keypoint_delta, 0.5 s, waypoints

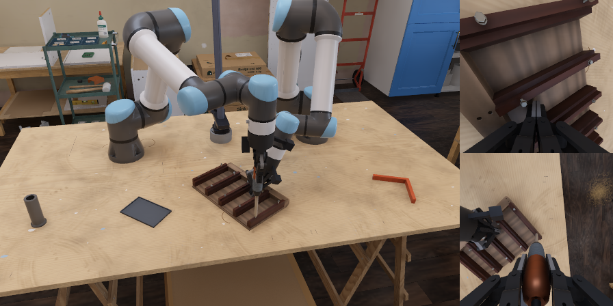R 94 641 915, 1 100 1, 3 1 -100, 30. L 97 822 1068, -37 92 -15, -86 -40 -33, 0. Camera 1615, 1 53 85, 100 -1 0

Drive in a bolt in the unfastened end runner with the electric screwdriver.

R500507501501500489500500509 L501506501499500500499500501
